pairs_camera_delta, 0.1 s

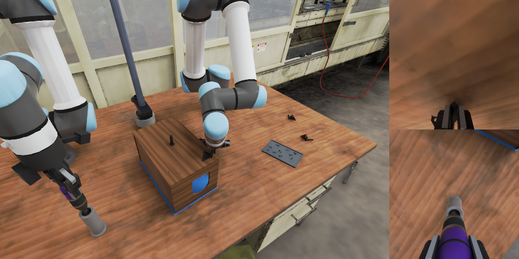R -306 139 476, 2 77 64, 86 31 -40, 34. L 84 72 857, 7 30 95, -99 -5 9, 7. Camera 1394, -2 -77 -64

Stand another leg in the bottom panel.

R: position x=+0 y=-1 z=-1 rotation rx=-0.1 ry=+0.1 rz=-0.1 grip=-10 | L: position x=+0 y=-10 z=-8 grip=-7
